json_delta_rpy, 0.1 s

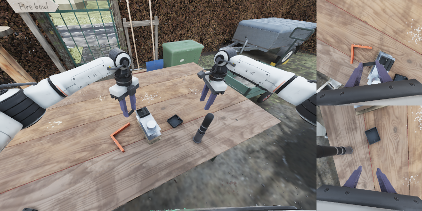R 570 -290 158, 0 0 -100, 100 5 0, 56. L 520 123 173, -7 5 -100, 84 -54 -8, 48. Base. Head -3 46. Camera 150 -4 591, 69 -4 -72, -5 -100 0

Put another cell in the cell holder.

{"left": {"position": {"x": 5.4, "y": -4.6, "z": 3.2}, "rotation": {"roll": -0.2, "pitch": 0.2, "yaw": 7.7}, "grip": 0.34}}
